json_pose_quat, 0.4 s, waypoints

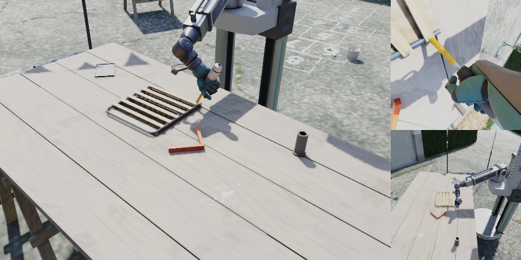R 539 336 98, 45 76 -47, -84 17 -51, 0, tips 36 65 101, 19 31 73, 6 29 74, -8 26 69, -21 27 69. Base. Camera 1573 1208 853, -61 -56 -56, -68 73 1
{"arm": {"position": [0.539, 0.336, 0.098], "rotation": [0.505, -0.633, 0.577, 0.108], "gripper": 0.000, "thumb": [0.036, 0.065, 0.101], "index": [0.019, 0.031, 0.073], "middle": [0.006, 0.029, 0.074], "ring": [-0.008, 0.026, 0.069], "little": [-0.021, 0.027, 0.069]}, "base": [0.000, 0.000, 0.000]}

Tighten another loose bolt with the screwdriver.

{"arm": {"position": [0.547, 0.336, 0.108], "rotation": [0.510, -0.627, 0.577, 0.116], "thumb": [0.034, 0.069, 0.100], "index": [0.021, 0.030, 0.064], "middle": [0.006, 0.029, 0.071], "ring": [-0.009, 0.029, 0.052], "little": [-0.018, 0.028, 0.049]}}
